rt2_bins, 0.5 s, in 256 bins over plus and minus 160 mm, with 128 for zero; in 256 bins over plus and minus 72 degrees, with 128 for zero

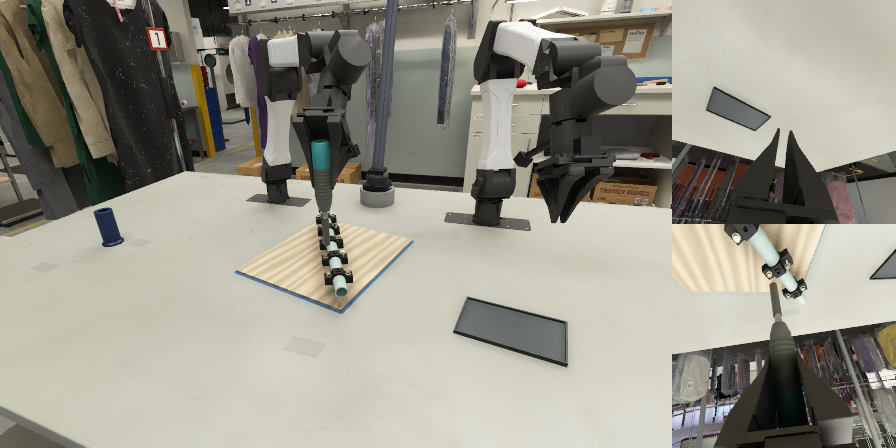R 419 20 193, 70 6 -71, -9 100 0, 31. L 313 402 128, 40 14 -91, -31 95 0, 12. Camera 971 268 381, -84 -35 -41, -37 93 -4

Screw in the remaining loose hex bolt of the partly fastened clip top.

0 134 145 125 126 138 116 185 128 128 128 128 128 128 212
